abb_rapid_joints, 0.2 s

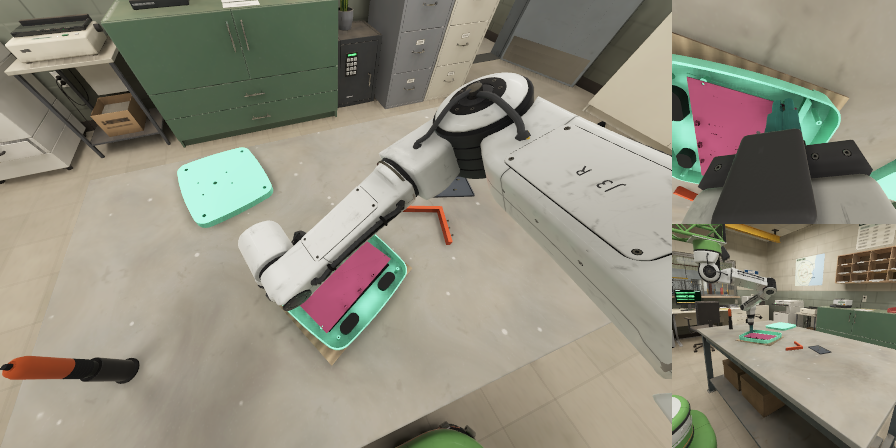R joints 18 84 -124 116 68 -63 -42, 707 217 804, -1 0 -100, 55 84 0, 5. Torso joints 450. Base. Head -20 56. Camera 509 171 1359, 52 -19 -83, -34 -94 0
MoveAbsJ [18.3,83.8,-124.2,116.0,67.7,-62.8,-42.0], vmax, fine, tool0;
g_MoveTo 4.6;
Set_torso [450.2];
Set_base [0.0,0.0,0.0];
Set_head [-19.9,56.1];

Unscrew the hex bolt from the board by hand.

MoveAbsJ [15.9,87.7,-127.5,116.0,69.6,-58.0,-68.3], vmax, fine, tool0;
g_MoveTo 0.0;
Set_torso [448.4];
Set_base [0.1,-0.1,0.0];
